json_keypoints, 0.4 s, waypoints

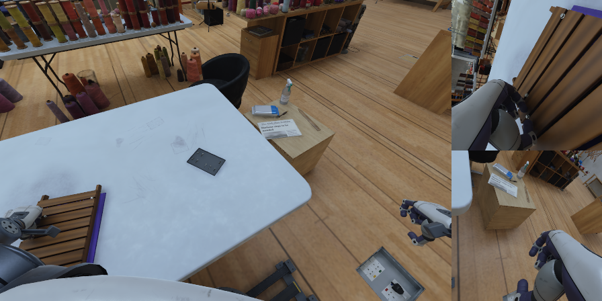R 420 -448 129, 0 0 -100, 100 0 0, 26, tips 16 18 107, 16 76 107, 6 44 75, -10 40 66, -21 39 59. L 202 681 37, -19 39 -90, -90 -44 0, 5, tips 17 -32 106, 18 -61 108, 6 -43 74, -10 -40 66, -21 -39 59. Base. Head 12 49. Camera 126 16 683, 64 14 -76, 21 -98 0
{"right": {"points": [419.7, -448.3, 248.7, 396.4, -448.0, 128.7, 442.8, -448.2, 128.6], "thumb": [16.3, 18.3, 106.7], "index": [16.2, 75.8, 107.5], "middle": [6.4, 43.6, 74.5], "ring": [-9.9, 40.3, 65.9], "little": [-21.1, 38.9, 59.5]}, "left": {"points": [224.9, 633.8, 145.1, 190.8, 675.1, 36.9, 213.1, 686.1, 37.0], "thumb": [17.2, -32.4, 106.4], "index": [17.9, -61.5, 108.0], "middle": [6.4, -43.2, 74.5], "ring": [-9.7, -40.4, 66.2], "little": [-21.1, -39.0, 59.4]}, "base": [0.0, 0.0, 0.000], "head": [0.211, 0.862]}

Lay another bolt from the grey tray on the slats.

{"right": {"points": [419.7, -448.3, 248.7, 396.5, -448.0, 128.7, 442.7, -448.2, 128.6], "thumb": [16.5, 18.1, 106.8], "index": [16.2, 75.9, 107.4], "middle": [6.4, 43.7, 74.4], "ring": [-10.1, 40.6, 65.9], "little": [-20.9, 39.6, 60.1]}, "left": {"points": [146.4, 626.8, 274.2, 142.8, 680.2, 165.9, 166.3, 693.4, 175.4], "thumb": [17.5, -31.2, 106.4], "index": [18.0, -62.8, 108.0], "middle": [6.4, -43.3, 74.7], "little": [-20.9, -38.9, 59.2]}, "base": [0.0, -0.1, 0.000], "head": [0.209, 0.862]}
